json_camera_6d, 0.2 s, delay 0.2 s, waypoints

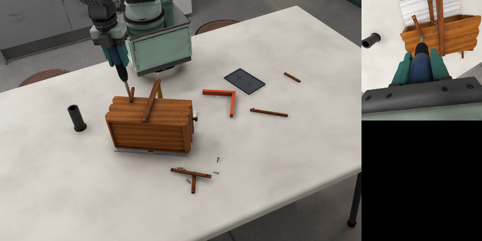R -190 -183 1061, 15 70 70, 97 2 -23, 34. Camera 920, -8 -71 -70
{"arm": {"position": [-0.190, -0.183, 1.061], "rotation": [0.178, -0.712, 0.680, 0.972, 0.019, -0.234], "gripper": 0.034}}

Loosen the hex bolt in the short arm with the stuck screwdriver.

{"arm": {"position": [-0.190, -0.177, 1.068], "rotation": [0.176, -0.733, 0.657, 0.969, 0.010, -0.249], "gripper": 0.000}}
